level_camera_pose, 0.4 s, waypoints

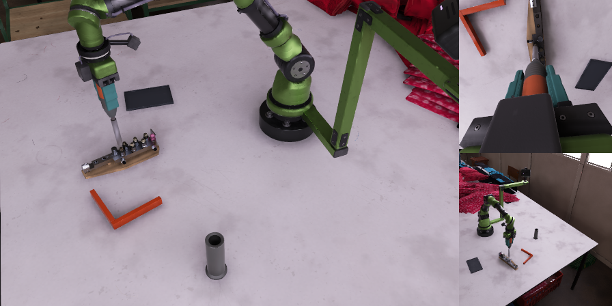R -295 639 834, 1 100 2, -59 -1 81, 35. Camera 858, -1 70 71, 100 1 0
R426660459501600502441499581035

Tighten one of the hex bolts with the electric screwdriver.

R426661458501600502441498581000
